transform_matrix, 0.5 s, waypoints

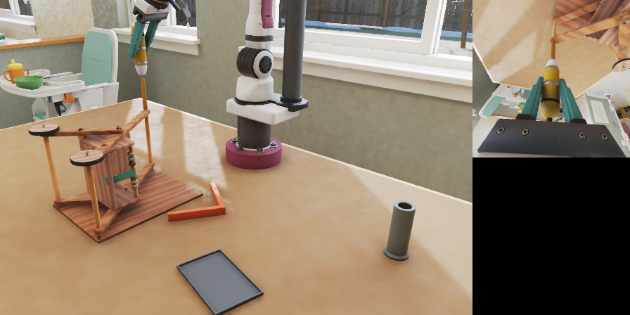R 276 -149 1097, 10 -49 -87, 98 21 -1, 32. Camera 865 758 1261, -66 -64 -40, -69 72 0
matrix: -0.186 0.978 0.098 0.276 0.846 0.210 -0.490 -0.149 -0.499 -0.008 -0.866 1.097; gripper: 0.032

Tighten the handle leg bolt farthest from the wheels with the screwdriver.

matrix: -0.184 0.978 0.101 0.277 0.845 0.210 -0.491 -0.149 -0.502 -0.005 -0.865 1.100; gripper: 0.001
